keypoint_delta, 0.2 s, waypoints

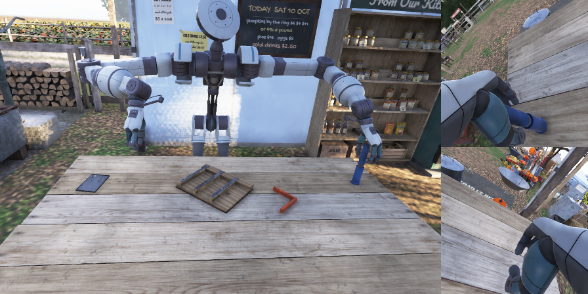R -332 495 1003, 0 100 0, -9 0 -100, 13, tips 24 35 133, 26 82 135, 8 55 93. L 785 584 1199, 4 99 14, -43 -11 90, 52, tips 21 -22 153, 34 -94 154, 9 -94 155. Base. Camera 750, 2 43 90, 100 -5 0

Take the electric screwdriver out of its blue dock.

R500500500500500495501500504t500500500i500500500m500500500 L499510498505501498501500506t500500500i500500500m500500500 B500500500
